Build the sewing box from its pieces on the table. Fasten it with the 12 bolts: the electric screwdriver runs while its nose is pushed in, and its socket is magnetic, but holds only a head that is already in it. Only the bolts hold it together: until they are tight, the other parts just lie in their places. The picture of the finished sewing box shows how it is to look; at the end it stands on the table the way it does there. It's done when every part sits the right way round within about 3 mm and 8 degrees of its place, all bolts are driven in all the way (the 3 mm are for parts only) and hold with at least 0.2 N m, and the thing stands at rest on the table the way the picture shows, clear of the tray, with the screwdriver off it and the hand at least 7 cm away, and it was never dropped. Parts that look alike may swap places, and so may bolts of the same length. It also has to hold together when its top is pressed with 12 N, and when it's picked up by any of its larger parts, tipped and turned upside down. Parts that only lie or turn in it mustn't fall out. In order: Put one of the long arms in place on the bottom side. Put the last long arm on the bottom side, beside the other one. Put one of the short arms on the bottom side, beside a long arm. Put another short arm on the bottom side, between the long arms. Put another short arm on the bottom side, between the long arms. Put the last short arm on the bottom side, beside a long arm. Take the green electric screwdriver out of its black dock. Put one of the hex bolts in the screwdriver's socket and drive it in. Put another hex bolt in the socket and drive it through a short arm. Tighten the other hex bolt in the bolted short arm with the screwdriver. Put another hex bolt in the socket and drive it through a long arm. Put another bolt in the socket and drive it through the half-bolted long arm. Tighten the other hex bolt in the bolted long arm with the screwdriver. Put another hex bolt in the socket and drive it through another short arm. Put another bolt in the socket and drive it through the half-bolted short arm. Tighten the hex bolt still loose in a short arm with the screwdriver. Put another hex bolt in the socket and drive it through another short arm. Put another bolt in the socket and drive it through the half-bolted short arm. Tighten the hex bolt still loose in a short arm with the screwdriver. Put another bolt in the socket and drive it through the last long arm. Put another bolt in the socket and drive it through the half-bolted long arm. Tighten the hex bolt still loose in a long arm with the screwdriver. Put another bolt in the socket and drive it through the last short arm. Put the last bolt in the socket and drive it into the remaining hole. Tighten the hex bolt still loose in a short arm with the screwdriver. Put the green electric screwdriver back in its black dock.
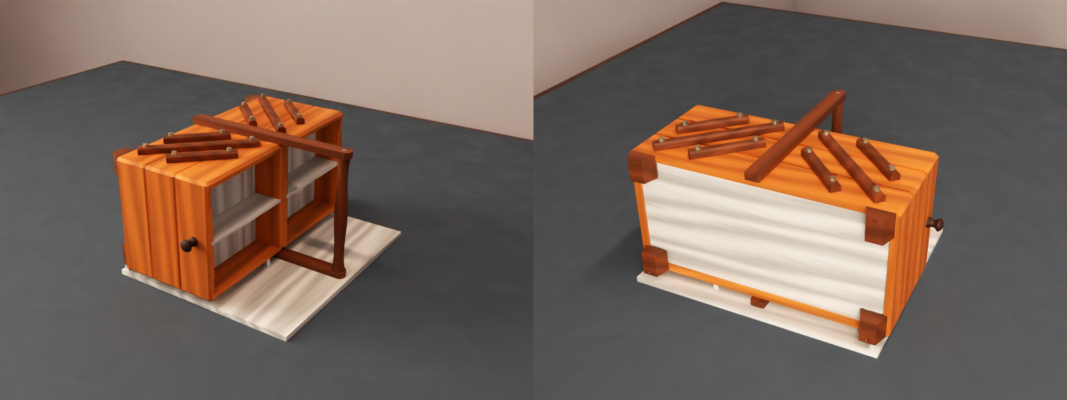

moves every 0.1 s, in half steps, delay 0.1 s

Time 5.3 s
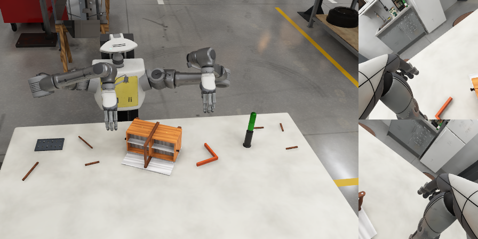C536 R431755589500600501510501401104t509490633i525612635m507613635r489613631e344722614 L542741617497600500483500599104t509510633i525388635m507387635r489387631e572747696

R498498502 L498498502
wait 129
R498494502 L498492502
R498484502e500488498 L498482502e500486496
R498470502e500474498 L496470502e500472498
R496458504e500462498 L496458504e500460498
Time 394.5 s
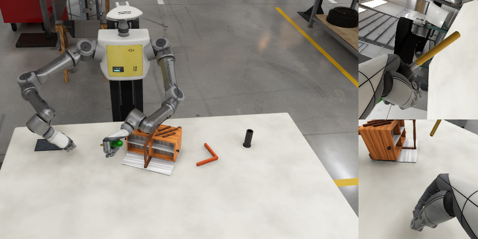C536 R366814607501587549590521463000t519546622i519557623m507547575r489545567e307753668 L433784554495574433586537535000t522436615i521459573m505460574r490464567e503765667

R454518529486440499500e511502493 Lr500489491
R452518529486440497500 Li501492487m501491488e488508501
R452518527486438497500
R452518527488440495500
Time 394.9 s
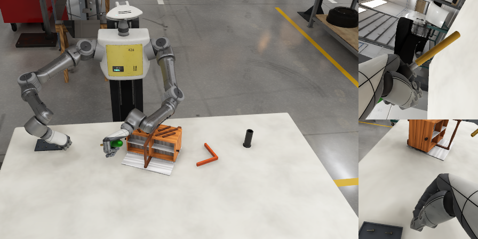C536 R357818611485592537599517498000t519546622i519557623m507547575r489545567e306754669 L433785554495575434586537535000t522436615i522459573m506460574r490464567e503767667

R452516527488440493500
R452516529491438491500
R454516529491440489500e496502506
R454518529493442489500 Lr499489491
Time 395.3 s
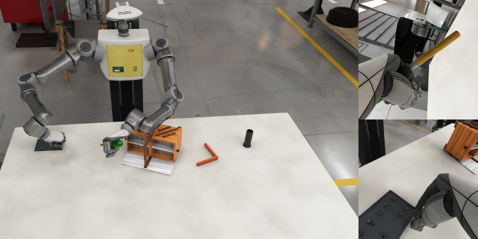C536 R346822616478596520591512541000t519546622i519557623m507547575r489545567e303754672 L433784554495574433586537535000t522436615i522459573m506460574r490464567e503766667

R456520527495448492500
R471522520496464494500
R485522513498478496500 L502496504r498489491
R493518508 Lm500491488
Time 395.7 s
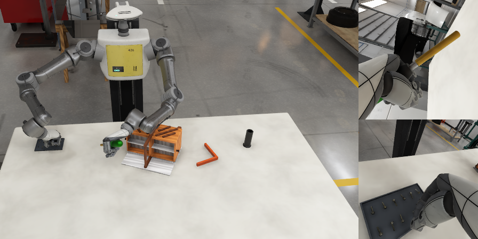C536 R338828620480598508572509568000t519546622i519557623m507547575r489545567e301756674 L433785554495574433586537535000t522436615i522459573m506460574r490464567e503766667

R500508504
hold
R500502502
R500502502
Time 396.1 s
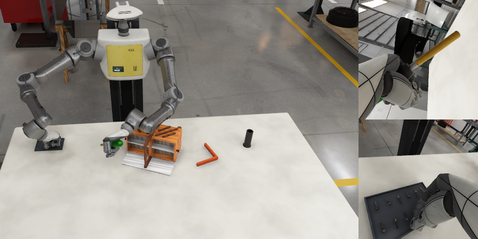C536 R338829620480598508572509569000t519546621i519558623m507547575r489545567e302757674 L433785554495574433586537535000t522436615i522459573m506460573r490464567e502766667

hold
hold
Rt499499501i500498500m500500501
Rt499497501i500501500m500500502r500499502 Lm499491488
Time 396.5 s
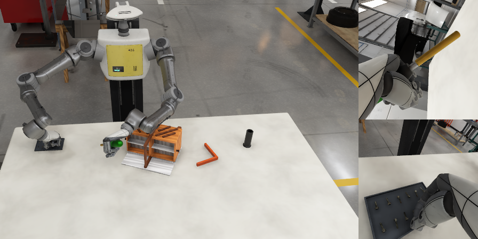C536 R338829620480598508572509569000t519546621i519558624m507547575r489545567e302757674 L433785554495574433586537535000t522436615i522459573m506460573r490464567e502766667

Rt499494501i500503500m500501504r500499504 Lr499489491
Rt499494501i500504500r500499504
Rt499494502m500500502
Rm500500502
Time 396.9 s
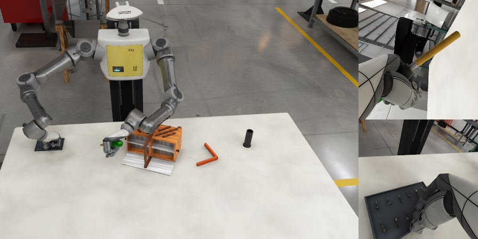C536 R338830620480598509572509569000t518541622i519561624m507548578r489543571e302757674 L433785554495575434586537535000t522436615i522459573m505460573r490464567e502766667

Rt500499500 Lm500491488
hold
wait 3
Lm501491488
hold
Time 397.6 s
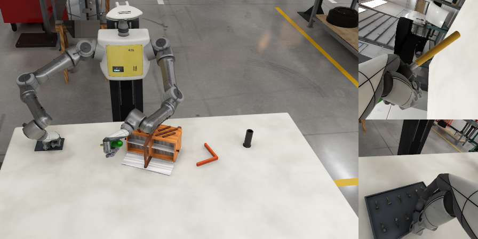C536 R338830620480598508572509569000t518540622i519562624m507547580r489543571e302757674 L433785554495574433586537535000t522436615i522459573m506460574r490464567e503766667

hold
hold
hold
Lr500489491
hold
hold
hold
Lm500491488r499489491
hold
hold
hold
Lr498489491
Lm499491488
hold
hold
hold
hold
hold
hold
Lm500491488
hold
hold
Lm501491488
Lr499489492
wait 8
Lm500492487r500489491
R500492502
R500488500
R502484496t500498500i499502500
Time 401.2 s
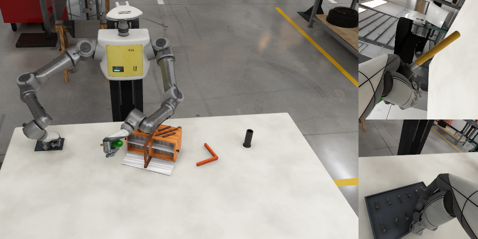C536 R338829620480598508572509569000t518540622i519562624m507547580r489543571e302756674 L433785554495574434586537535000t522436615i522459573m506461573r491464567e503766667

R505478484 Lr499489491
R508478474
R507484478
R505490488 Lm499491488
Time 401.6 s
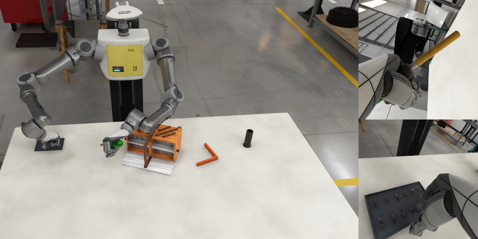C536 R339825616480598508572509569001t518538622i519563624m507547580r489543571e305756671 L433785554495574433586537535000t522436615i522459573m506461573r490464567e503766667

R502494498 Lr498489491
hold
hold
hold
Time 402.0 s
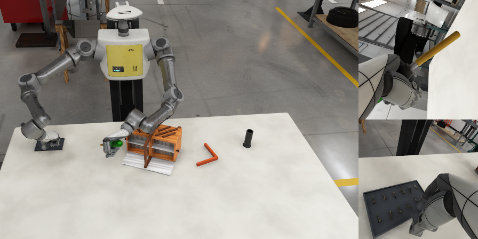C536 R339825615480598508572509569002t518538622i519563624m507547580r489543571e305755670 L433785554495574434586537535000t522436615i522459573m506460573r490464567e503766667

Lm500491488
hold
hold
hold
hold
Lr499489491
Lm501491488
hold
hold
hold
Li500492488
hold
hold
hold
Lm500491488
hold
hold
hold
hold
Lr500489491
Li501492487
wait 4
Lr499489491
hold
hold
Lm499491488r498489492
hold
hold
hold
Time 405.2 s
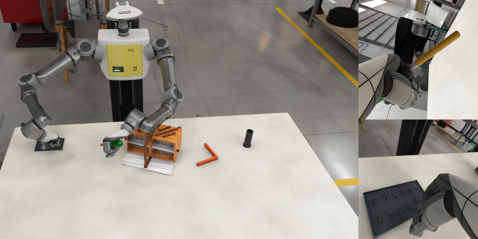C536 R339825615480598508572509569002t518538622i519563624m507547580r489543571e305755670 L433785554495574434586537535000t522436615i522459573m505460574r490464568e503766667

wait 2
Ri500499500 Lm500491488
R502500506500496500500t500501500 Lr499489491
R501502512500492500500t500502500i500498499m500500498r500500498
R499506520498488502500m500500497r500500497e496494500
R496510528498482502500i500498499m500500497e492484501 Lm501492488
